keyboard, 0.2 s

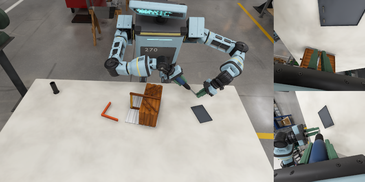R 294 798 859, 71 71 -3, -70 71 4, 34. L 424 912 852, -60 80 3, -5 0 -100, 11. Base. Camera 1823, 0 71 70, 100 0 0

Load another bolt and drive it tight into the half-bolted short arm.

R> a6 r6 x33 L> d9 f1 s1 k1 e1 l1
